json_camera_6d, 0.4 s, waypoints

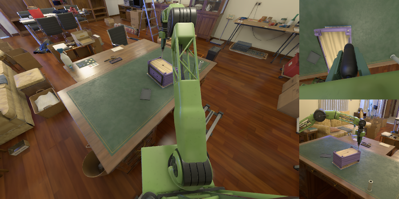R 140 -552 1036, 0 64 77, 68 -56 47, 30. Base. Head -5 50. Camera 737, 0 -64 -77
{"arm": {"position": [0.140, -0.552, 1.036], "rotation": [-0.730, -0.526, 0.436, 0.683, -0.560, 0.468], "gripper": 0.030}, "base": [0.000, 0.000, 0.000], "head": [-0.088, 0.874]}

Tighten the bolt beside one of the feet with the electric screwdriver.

{"arm": {"position": [0.140, -0.548, 1.040], "rotation": [-0.730, -0.526, 0.436, 0.683, -0.561, 0.468], "gripper": 0.020}, "base": [0.000, 0.000, 0.000], "head": [-0.099, 0.874]}
